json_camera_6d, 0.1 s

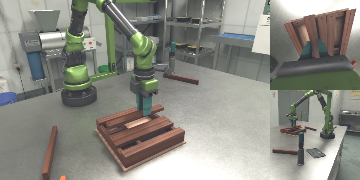R 32 69 679, 1 91 42, 52 35 -78, 26. Camera 432, -2 -91 -41
{"arm": {"position": [0.032, 0.069, 0.679], "rotation": [0.853, -0.227, 0.469, 0.521, 0.351, -0.778], "gripper": 0.026}}

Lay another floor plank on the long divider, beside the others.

{"arm": {"position": [0.029, 0.081, 0.677], "rotation": [0.857, -0.220, 0.465, 0.515, 0.346, -0.784], "gripper": 0.000}}
